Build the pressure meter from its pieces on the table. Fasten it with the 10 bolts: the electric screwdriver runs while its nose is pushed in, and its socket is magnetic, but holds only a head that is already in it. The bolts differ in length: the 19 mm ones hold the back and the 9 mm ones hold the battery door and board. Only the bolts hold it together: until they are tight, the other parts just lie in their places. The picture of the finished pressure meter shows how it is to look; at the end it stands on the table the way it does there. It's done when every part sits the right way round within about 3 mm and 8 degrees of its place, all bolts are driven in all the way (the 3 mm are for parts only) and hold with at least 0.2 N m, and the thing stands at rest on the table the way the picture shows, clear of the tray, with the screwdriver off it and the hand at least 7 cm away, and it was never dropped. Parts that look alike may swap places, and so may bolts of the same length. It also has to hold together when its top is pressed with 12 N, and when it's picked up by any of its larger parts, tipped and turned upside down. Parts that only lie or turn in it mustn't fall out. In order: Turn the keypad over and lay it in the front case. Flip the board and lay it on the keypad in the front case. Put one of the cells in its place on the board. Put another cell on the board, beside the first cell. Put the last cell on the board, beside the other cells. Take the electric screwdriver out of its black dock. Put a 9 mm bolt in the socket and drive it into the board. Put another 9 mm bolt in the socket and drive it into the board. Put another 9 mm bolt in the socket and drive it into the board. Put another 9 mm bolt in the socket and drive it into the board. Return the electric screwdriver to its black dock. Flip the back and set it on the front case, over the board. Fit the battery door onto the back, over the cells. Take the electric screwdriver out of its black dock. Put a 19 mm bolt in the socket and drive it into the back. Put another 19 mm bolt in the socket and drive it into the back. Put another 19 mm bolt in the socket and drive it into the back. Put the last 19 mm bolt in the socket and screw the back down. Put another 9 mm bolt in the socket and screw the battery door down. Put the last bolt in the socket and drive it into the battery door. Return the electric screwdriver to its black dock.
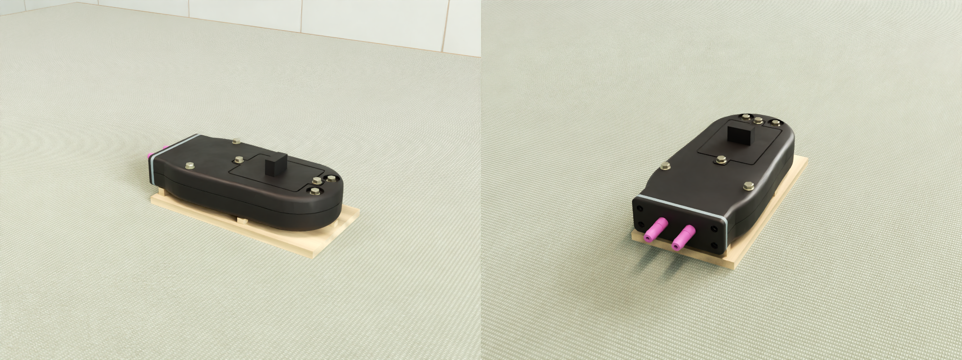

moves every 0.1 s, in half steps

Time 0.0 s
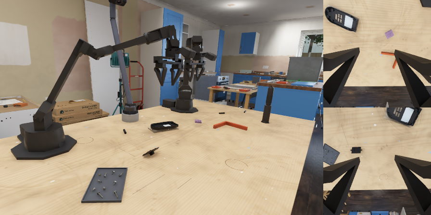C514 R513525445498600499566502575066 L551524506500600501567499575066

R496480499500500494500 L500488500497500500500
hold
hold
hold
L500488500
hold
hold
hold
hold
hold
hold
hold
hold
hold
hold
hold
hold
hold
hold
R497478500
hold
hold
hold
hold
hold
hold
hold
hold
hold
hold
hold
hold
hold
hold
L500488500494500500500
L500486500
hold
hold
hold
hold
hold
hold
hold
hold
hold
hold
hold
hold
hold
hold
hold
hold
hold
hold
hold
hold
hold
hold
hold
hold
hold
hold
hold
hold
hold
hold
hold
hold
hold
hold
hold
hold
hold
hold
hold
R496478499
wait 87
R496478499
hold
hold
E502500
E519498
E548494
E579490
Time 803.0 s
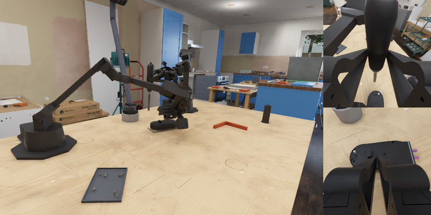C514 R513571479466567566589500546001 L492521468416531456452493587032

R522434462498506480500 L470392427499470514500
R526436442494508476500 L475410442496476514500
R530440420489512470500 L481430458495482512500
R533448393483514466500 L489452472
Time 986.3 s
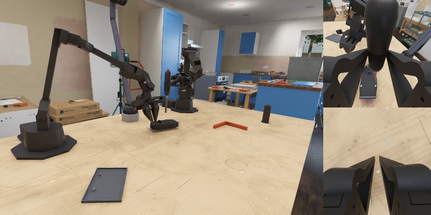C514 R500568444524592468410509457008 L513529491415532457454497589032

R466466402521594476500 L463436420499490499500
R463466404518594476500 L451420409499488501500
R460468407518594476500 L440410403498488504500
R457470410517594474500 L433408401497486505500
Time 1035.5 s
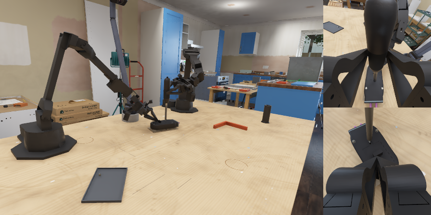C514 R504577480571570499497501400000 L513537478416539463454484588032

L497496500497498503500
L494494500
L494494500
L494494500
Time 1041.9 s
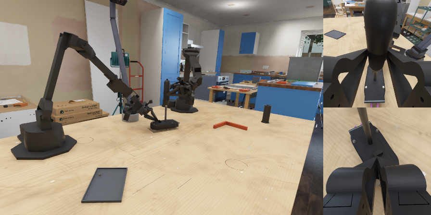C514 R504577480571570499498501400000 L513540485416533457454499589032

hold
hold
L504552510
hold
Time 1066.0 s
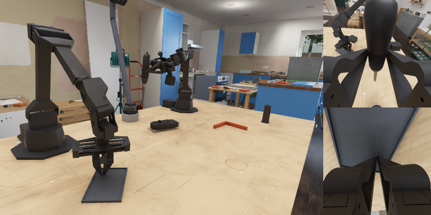C514 R465585376494597523406502465002 L488510456423530444439490579032

R510446491493498493500
R513426491493498493500
R513406499492496494500
R512396513490496498500
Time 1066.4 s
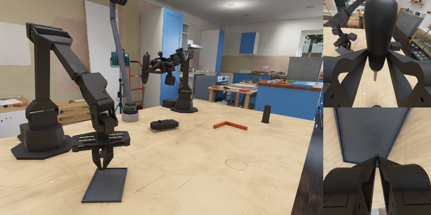C514 R465580376493597523407502464002 L488510456423530444439490579032

R513396539483492505500
R515402565475488509500
R511420590465484512500
R507436607457480515500
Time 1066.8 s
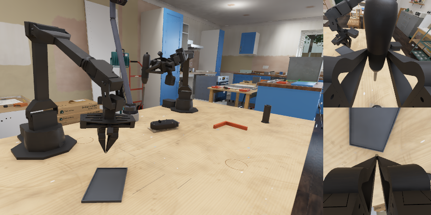C514 R466568384485598513408491461002 L488510456423530444439490579032

R498446615451478511500
R493452616447478507500
R492450609446476497500
R491448602445476490500
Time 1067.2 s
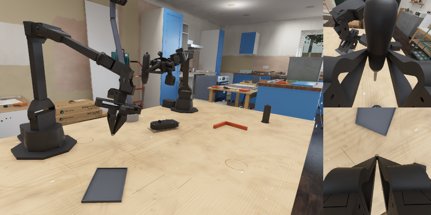C514 R466563399478597490413475458002 L488510456423530444439490579032

R490452597446476481500
R490456594446474476500
R492466593448472472500
R492472593449470467500
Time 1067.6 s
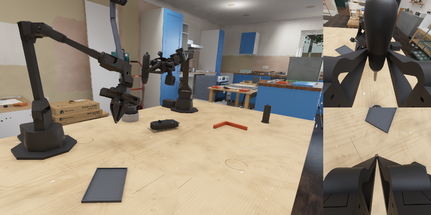C514 R465558416489589456416468456002 L488510456423530444439490579032

R492482593451468463500
R492490596453464459500
R489494601457460455500
R488494607462456451500
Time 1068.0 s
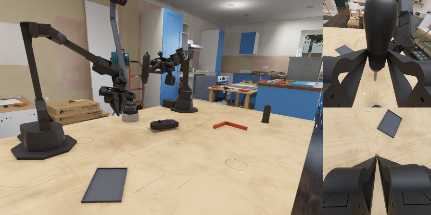C514 R463556431515575436417474450002 L488510456423530444439490579032

R489490614470454446500
R490484618479452444500
R506484621489456448500
R526486622495462456500
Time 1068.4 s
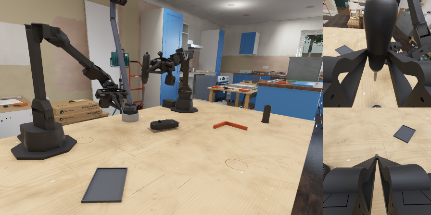C514 R462555448550557435425490434002 L488510456423530444439490579032

R556496608499474469500
R582502595503484479500 L502454509
R594510569
R595512544
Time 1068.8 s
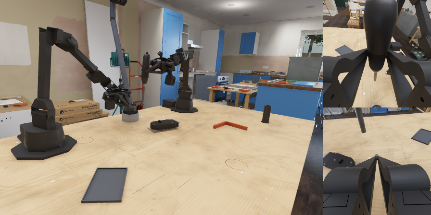C514 R471556463564549441432498426002 L488510456423530444439490579032

R584508516
R571506495
R556504482501498499500
R544504474500498500500
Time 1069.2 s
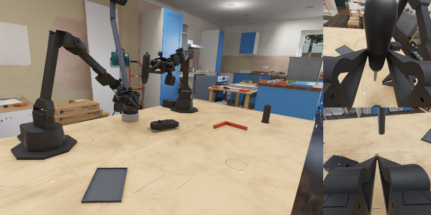C514 R482558463564549441433499426002 L488510456423530444439490579032

R532500476
R522498480
R515498487
hold
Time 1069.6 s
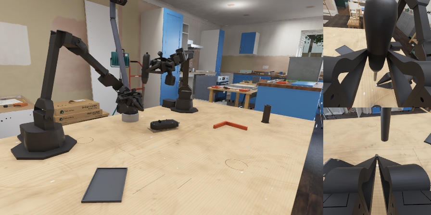C514 R486559460564549441433499426002 L488510456423530444439489579032

R506490497500500497500
R504484502502500496500
R503482503
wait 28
L504452510
L506448513491500505500
L509444516491500508500
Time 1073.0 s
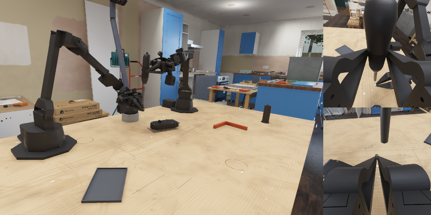C514 R486559460564549441433499426002 L488510456423530444439489579032

L513444518
L517446519492500509500
L521450521492500512500
L524450521494500514500
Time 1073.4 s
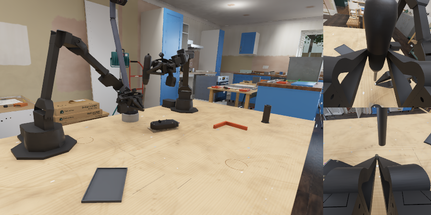C514 R486559460564549441433499426002 L489512456422529445440487579032

L524450521494498514500
L521448521492498512500
L517446522
L512444522490500509500
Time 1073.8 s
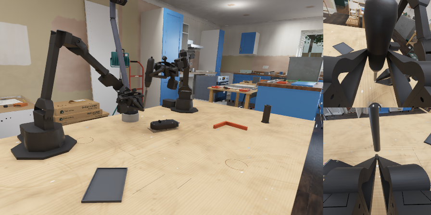C514 R486559460564549441433499426002 L492515457421527445440483578032

L507442520
L506438519
hold
hold
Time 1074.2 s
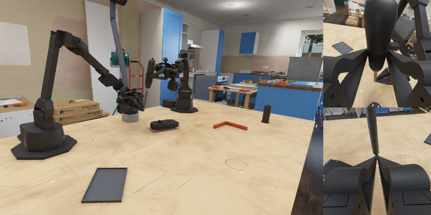C514 R486559460564549441433499426002 L493516457421526445440482578032

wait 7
L503442516
L501452513
L499464511491498505500
L500472508493498504500
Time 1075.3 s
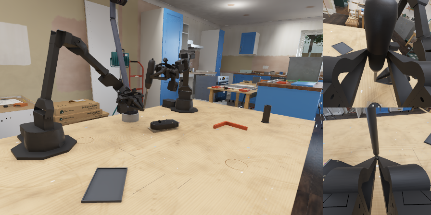C514 R486559460564549441433499426002 L493516457420526445440482578032

L500480506497498503500
R505480503503498495500 L497486503
L496490504499500501500
R507478502502498493500 L493492504
R507474499503496492500 L493490504499504501500
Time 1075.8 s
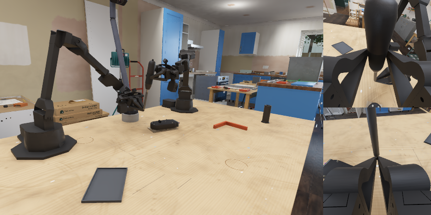C514 R486559460564549441433499426002 L493517457421526445440481578032

R507470496503494492500 L493484504496506501500
R507468496503486492500 L490482504493516501500
R507466496505476490500 L490480504493526501500
R507464496506466489500 L488478505490536501500
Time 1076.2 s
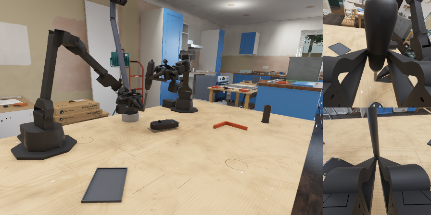C514 R487559460567549444437499423002 L492517458418526449444483581032

R509466498506456489500 L487478506490544501500
R509466498508452488500 L487480509489548502500
R509468498508450488500 L487480509489550502500
R509468498508450488500 L488482511489550502500
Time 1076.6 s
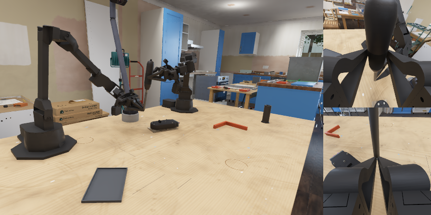C514 R487559459580548465459502409001 L491517458407524471468488594032

R510466499506448489500 L488482511487552501500
R508466500506450489500 L488482511489550502500
R508466500506454489500 L488482511489548502500
R506468500506462489500 L485482513489538499500
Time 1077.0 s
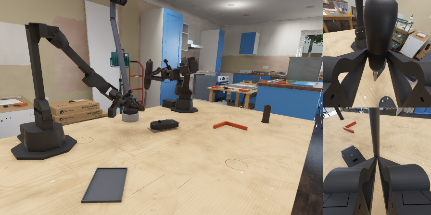C514 R488558459587547487483504401001 L490517459403523495493491599032

R506468500505472490500 L478482514489530497500
R504470499503482492500 L472480517491520492500
R503472497 L469478520492512491500
R502474493505498493500 L470460524489508494500
